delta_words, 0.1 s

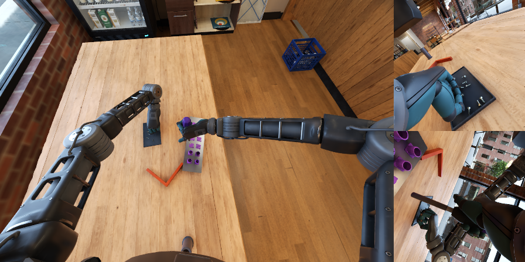R -75 508 273, -68 29 68, -71 -1 -70, 0, tips 65 96 79, 21 31 74, 5 27 65, -11 32 67. L -244 703 326, -8 99 -10, -6 10 99, 0, tips 18 -39 106, 19 -52 108, 6 -44 65, -10 -41 57. Base. Head 7 66. Camera 701, 0 91 41, 100 0 0

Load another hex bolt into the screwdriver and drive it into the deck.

R right 0 tipaway 0t499500500i501501496m500503495r500502495 L down 1t501495498i501504497m500499498r500499499 B500500500
